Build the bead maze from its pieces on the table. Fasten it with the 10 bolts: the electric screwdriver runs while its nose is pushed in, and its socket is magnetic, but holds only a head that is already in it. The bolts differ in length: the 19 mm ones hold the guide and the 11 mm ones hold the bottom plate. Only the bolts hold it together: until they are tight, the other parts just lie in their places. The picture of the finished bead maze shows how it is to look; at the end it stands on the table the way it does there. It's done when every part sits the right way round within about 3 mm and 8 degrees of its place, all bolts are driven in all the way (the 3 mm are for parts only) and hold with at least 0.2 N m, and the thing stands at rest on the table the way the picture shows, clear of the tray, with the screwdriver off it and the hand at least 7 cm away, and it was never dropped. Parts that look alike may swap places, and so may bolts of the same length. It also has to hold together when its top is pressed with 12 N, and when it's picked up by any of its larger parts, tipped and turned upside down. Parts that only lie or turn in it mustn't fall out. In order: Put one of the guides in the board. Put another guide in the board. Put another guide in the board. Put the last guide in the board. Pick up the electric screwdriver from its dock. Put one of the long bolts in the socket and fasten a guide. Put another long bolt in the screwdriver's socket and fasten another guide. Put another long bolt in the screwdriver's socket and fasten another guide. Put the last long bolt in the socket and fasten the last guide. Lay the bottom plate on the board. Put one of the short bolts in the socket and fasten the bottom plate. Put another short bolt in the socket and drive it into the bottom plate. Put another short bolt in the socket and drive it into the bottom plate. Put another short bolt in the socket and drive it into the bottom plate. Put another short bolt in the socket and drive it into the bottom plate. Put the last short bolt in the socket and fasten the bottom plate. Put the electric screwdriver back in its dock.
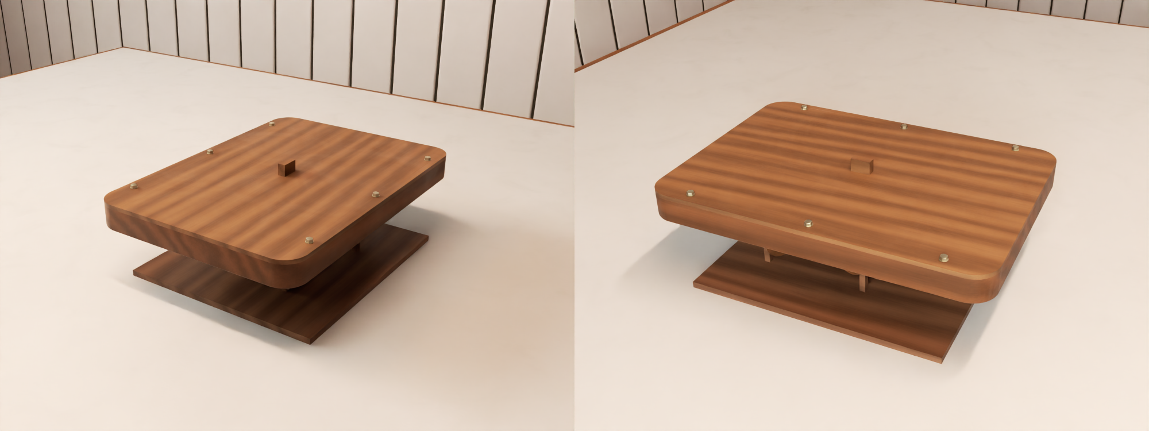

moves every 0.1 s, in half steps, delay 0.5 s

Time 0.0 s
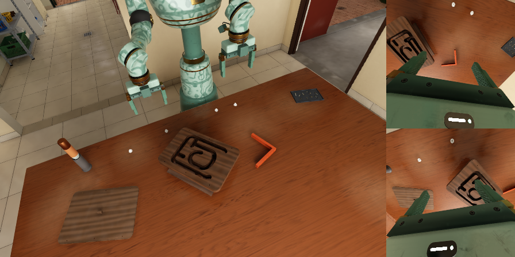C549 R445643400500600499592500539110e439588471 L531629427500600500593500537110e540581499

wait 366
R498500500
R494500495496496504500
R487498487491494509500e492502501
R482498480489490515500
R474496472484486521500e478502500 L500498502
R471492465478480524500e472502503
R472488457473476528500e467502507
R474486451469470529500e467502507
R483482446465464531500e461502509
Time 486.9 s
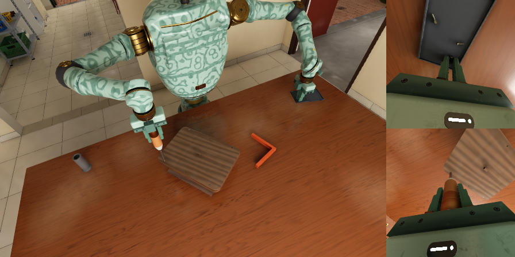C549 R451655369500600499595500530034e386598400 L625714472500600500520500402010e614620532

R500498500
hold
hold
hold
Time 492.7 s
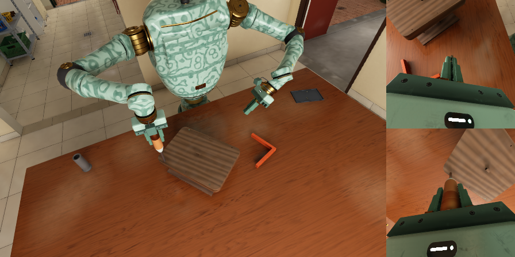C549 R451658369499600499595501530034e386600400 L537683419427563473478516596003e608641499

hold
hold
hold
hold
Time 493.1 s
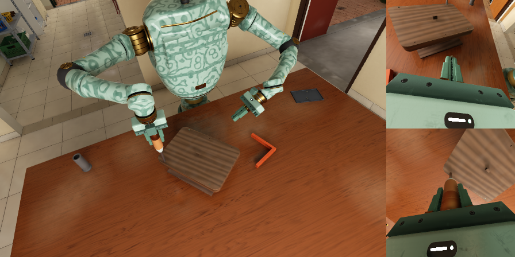C549 R451658369499600500595501530034e386600400 L525683412420550467463501593003e603648494

hold
R500502500
R502492500
R502480500
R500468502
R507446507
R519430516500500496500
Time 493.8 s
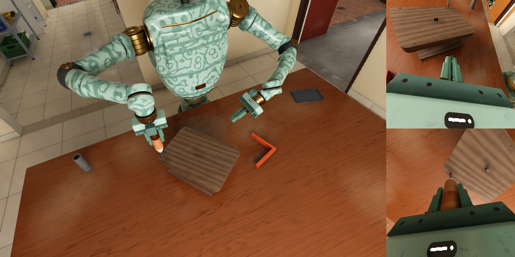C549 R451658369499600500595501530034e386600400 L525683412420549467462501593003e603648494

R541434530503498492500
R568458546505496484500
R589480558508494479500
R597488561508494479500
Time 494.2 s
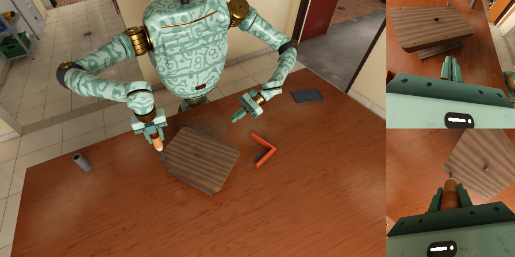C549 R451654369500600500595500530034e386597400 L525683411420550467462501593003e603648494

R597494563508494479500
R595492565508496479500
R593492565508496479500
R595490563508494479500e548516478
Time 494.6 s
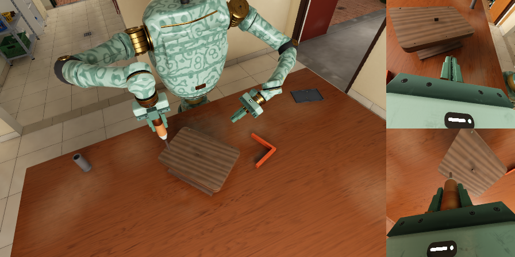C549 R462643376508600502595492531034e390593398 L525683411420550467462501593003e603648494

R593492561508494479500
R589494556506496478500
R574496545506498482500
R553496533503498488500
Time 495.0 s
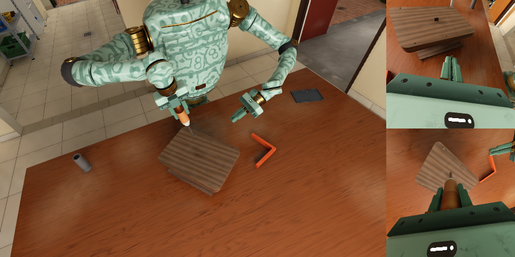C549 R482642389522597508591477534034e399594394 L525683411420550467462501593003e603648494

R534496521503498492500
R523496514
R515496507
hold
